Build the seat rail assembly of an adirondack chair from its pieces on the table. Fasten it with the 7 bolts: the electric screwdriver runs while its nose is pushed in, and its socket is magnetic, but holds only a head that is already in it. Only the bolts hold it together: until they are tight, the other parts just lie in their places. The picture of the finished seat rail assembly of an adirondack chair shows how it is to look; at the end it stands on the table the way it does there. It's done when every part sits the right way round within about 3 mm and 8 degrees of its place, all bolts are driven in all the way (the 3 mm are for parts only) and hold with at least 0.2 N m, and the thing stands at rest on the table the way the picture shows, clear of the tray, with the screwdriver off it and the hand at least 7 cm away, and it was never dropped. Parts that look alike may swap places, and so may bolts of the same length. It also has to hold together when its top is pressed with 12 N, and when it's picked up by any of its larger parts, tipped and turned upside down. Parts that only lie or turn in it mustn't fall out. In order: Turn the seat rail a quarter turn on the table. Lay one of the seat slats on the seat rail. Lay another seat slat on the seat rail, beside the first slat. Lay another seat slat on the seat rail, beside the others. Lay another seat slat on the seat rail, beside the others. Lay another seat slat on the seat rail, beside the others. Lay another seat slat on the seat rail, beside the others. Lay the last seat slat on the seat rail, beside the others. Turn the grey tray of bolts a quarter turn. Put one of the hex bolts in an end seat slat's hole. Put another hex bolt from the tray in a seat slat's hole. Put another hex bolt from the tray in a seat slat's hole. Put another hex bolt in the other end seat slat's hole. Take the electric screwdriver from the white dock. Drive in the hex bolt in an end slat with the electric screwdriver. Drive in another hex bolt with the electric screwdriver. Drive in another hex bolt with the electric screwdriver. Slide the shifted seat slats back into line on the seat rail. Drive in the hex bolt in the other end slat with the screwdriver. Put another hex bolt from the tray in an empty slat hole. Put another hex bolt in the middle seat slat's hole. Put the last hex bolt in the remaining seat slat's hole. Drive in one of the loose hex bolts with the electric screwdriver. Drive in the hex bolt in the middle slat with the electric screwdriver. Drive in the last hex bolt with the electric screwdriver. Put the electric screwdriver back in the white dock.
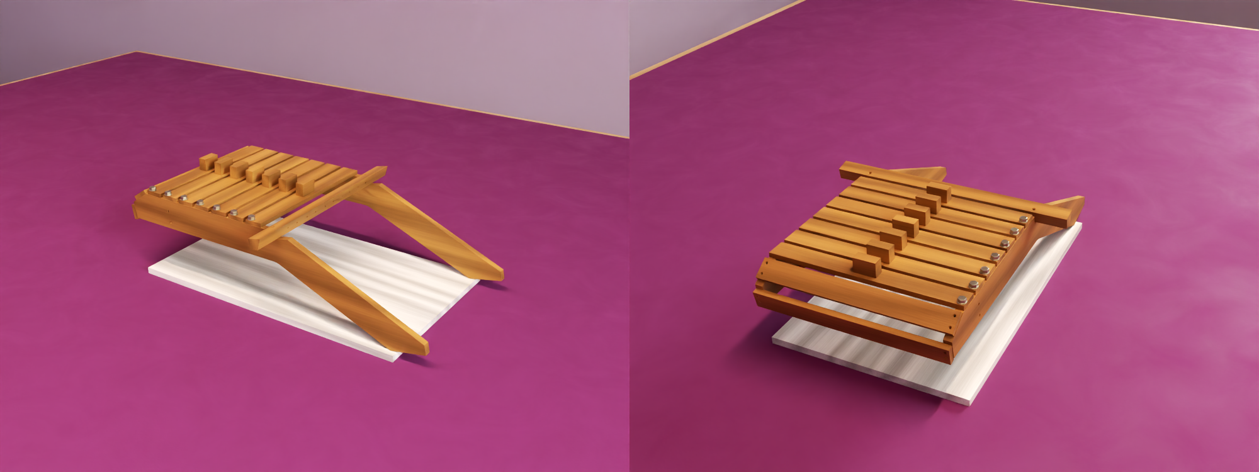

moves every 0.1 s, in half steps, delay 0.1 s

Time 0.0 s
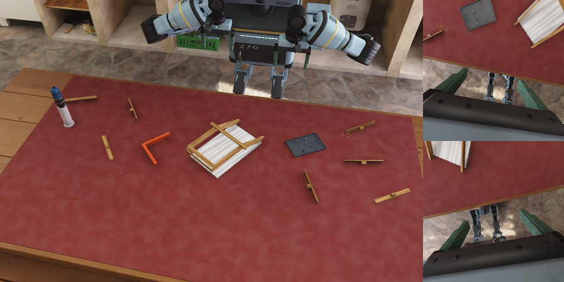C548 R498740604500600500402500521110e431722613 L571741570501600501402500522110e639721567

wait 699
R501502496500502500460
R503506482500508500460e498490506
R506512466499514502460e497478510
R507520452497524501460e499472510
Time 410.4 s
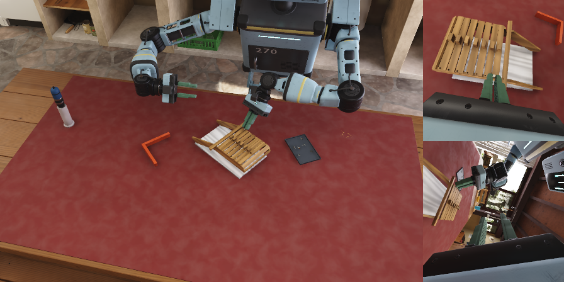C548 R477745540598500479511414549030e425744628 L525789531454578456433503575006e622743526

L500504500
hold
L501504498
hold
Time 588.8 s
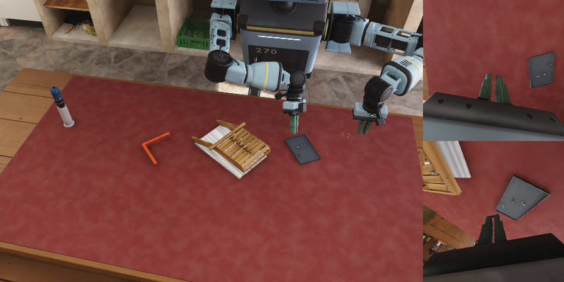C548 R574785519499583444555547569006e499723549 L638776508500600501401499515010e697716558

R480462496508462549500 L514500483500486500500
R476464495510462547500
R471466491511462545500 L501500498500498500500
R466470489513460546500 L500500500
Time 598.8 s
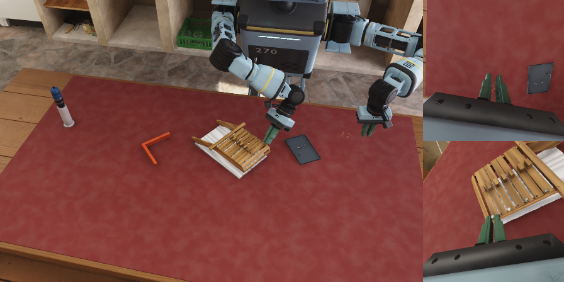C548 R545789509452575455449518584006e506711549 L640776506499600501400499506010e697716558

R503502499
R504500501
R501500503
R499500504
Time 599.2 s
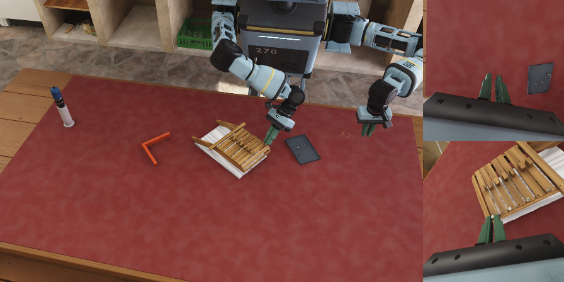C548 R546789509452575455449518584006e506711549 L640776506499600501400499506010e697716558

R497500501
R498502499
hold
hold
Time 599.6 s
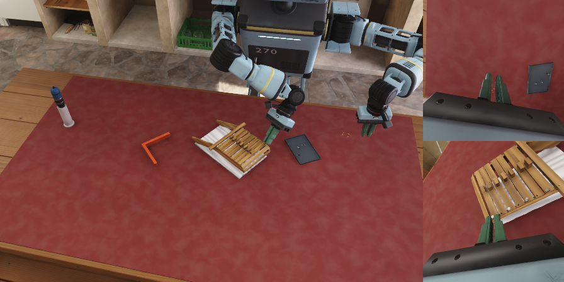C548 R545790509452575455449518584006e506711549 L640776506499600501400499506010e697716558

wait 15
R501500498
hold
hold
R500504500
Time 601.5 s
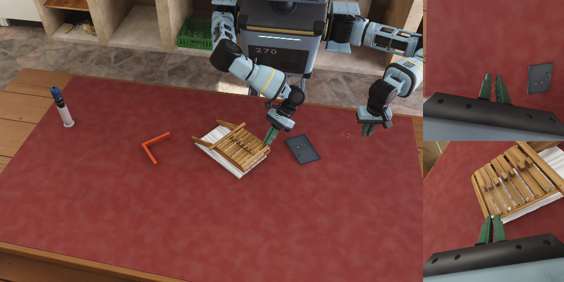C548 R545790509452575455449518584006e506711549 L640776506499600501400499506010e697716558

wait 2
R500502500
hold
R498504499
hold
R498502499
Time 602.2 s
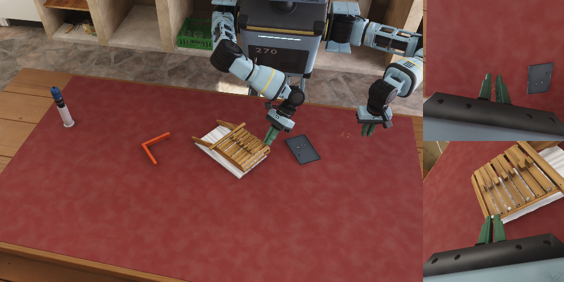C548 R545790509452575454449518584006e506712549 L640776506499600501400499506010e697716558

hold
R500502500
R502502501
hold
R501504503
R499504502
R497504501
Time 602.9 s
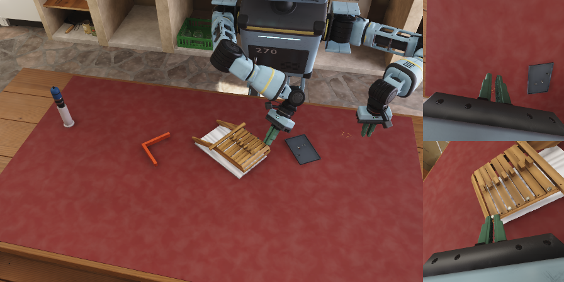C548 R546790509452575454449518584006e506712549 L640776506499600501400499506010e697716558

R496504499
R499504497
R501504496
R503504497
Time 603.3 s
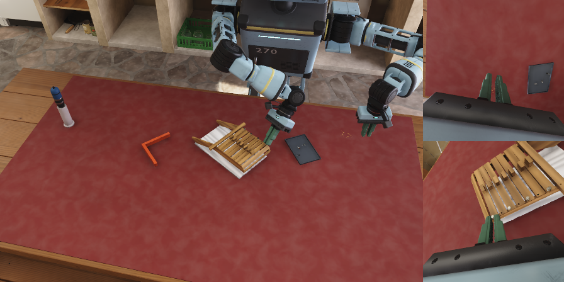C548 R546790509452575455449518584006e506712549 L640776506499600501400499506010e697716558

R503504499
R499504502
hold
R498504499
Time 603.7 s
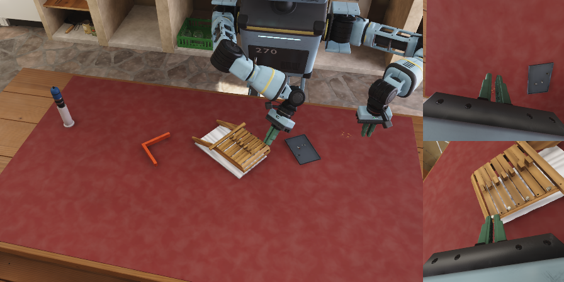C548 R546790509452575454449518584006e506712549 L640776506499600501400499506010e697716558

hold
hold
hold
hold
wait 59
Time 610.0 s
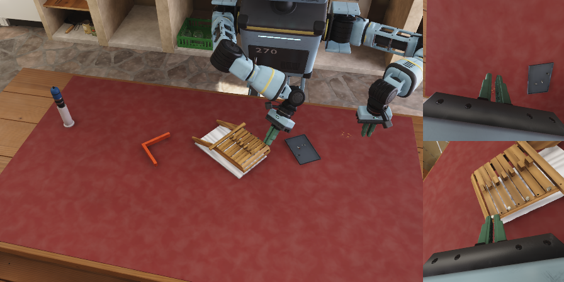C548 R546790509452575455449518584006e506712549 L640776506499600501400499506010e697716558

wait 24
R498502499
R500500500
hold
hold
R501500498500500500514
R501498498500500500504
hold
hold
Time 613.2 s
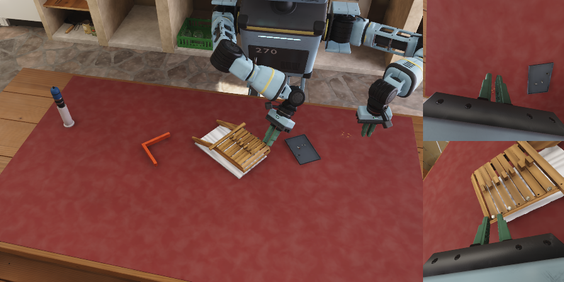C548 R546790509452575455449518584012e506712549 L640776506499600501400499506010e697716558

R501496503
R506490506
R511478512e508480502
R514464517 Le498494499
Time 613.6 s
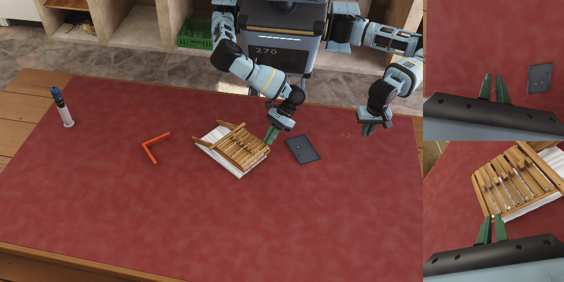C548 R546789510452575455449518584010e506711549 L640776505499600501400499506010e697716558

R514454515 L500500500
R512450508
R507458504
R501458498
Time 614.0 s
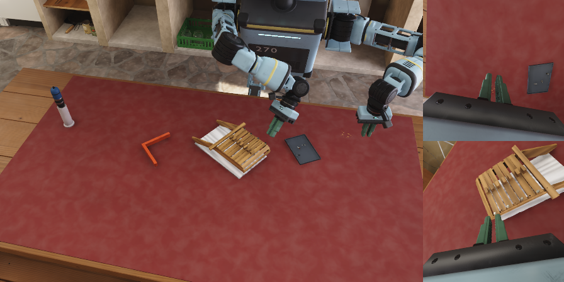C548 R549780513452575455449518584010e508704551 L640776506499600501400499506010e696715558

R498472499
hold
hold
hold
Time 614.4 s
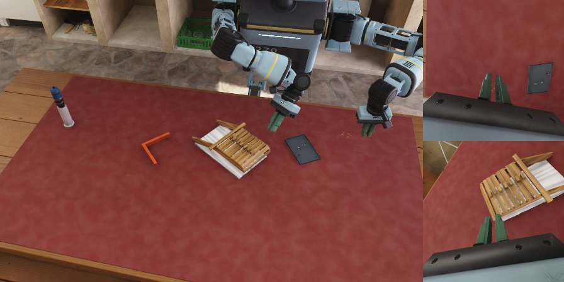C548 R549774512453575455449518584010e507700551 L640776505499600501400499506010e696715558

R500500500
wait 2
B500499500
B500495500
B500490500
B500485500
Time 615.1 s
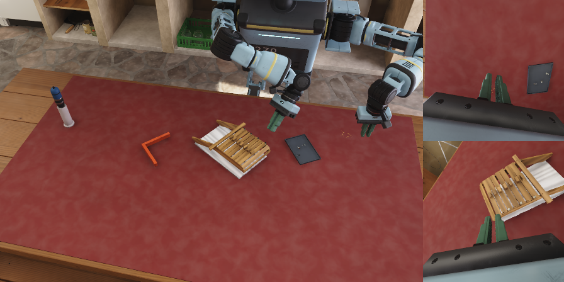C548 R548774513452575455449518584010e506700552 L639776506499600501400499506010e696715558

B500481500
B500477500
B501473500
B501470500
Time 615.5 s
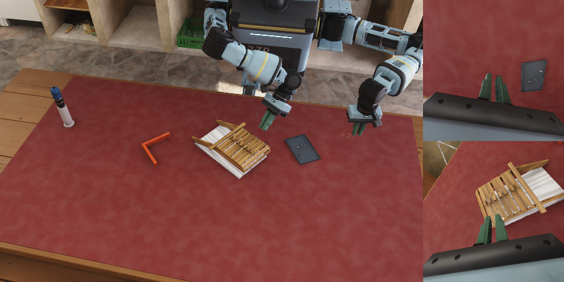C548 R539774514452575455449518584010e498700553 L630776508499600501400499506010e688715560

B500467500
B500465500
B500464500
B501463500
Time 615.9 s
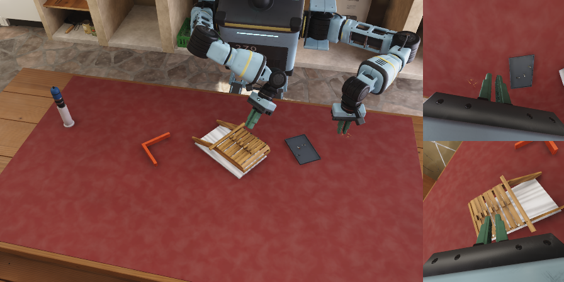C548 R525774517452575455449518584010e485700556 L616776510499600501400499506010e674715562

B501462500
B501463500
B500464499
B500466499
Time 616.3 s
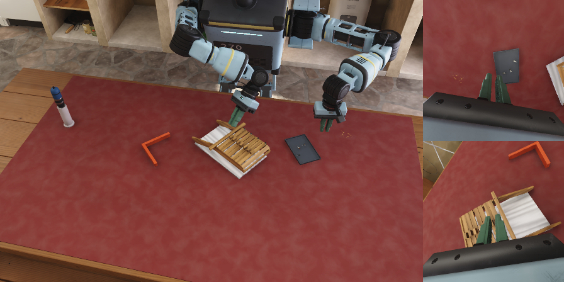C548 R509774520452575455449518584010e469700559 L600776513499600501400499506010e658715565

B500468500
B500471500
B500474500
B501478500
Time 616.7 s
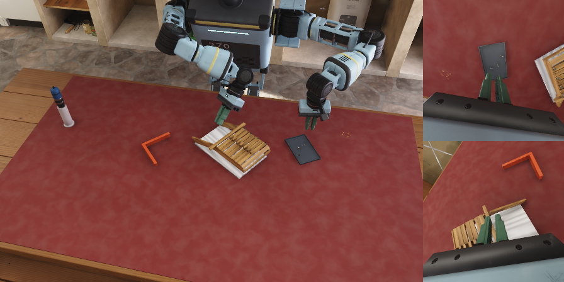C548 R495774523452575455449518584010e455700562 L586776516500600501400499506010e644715568

B501483500
B500487500
B500492500
hold
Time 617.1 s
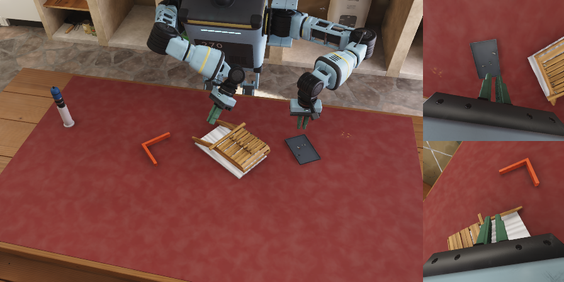C548 R489774524452575455449518584010e447700564 L579776517500600501400499506010e637715570

hold
hold
hold
hold
